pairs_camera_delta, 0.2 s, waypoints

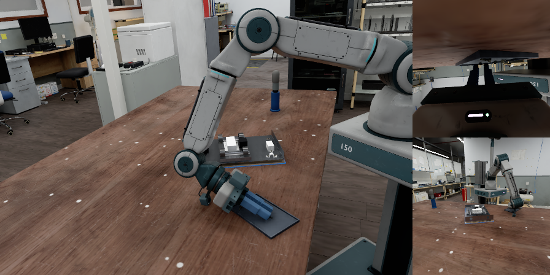R 145 179 756, 83 52 -17, 42 -39 82, 12. Base. Camera 497, -7 -91 -40

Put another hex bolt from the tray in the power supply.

position x=+0 y=+1 z=+0 rotation rx=+0.0 ry=+0.0 rz=+0.1 | base forward=+0 left=+0 turn_left=+0.0
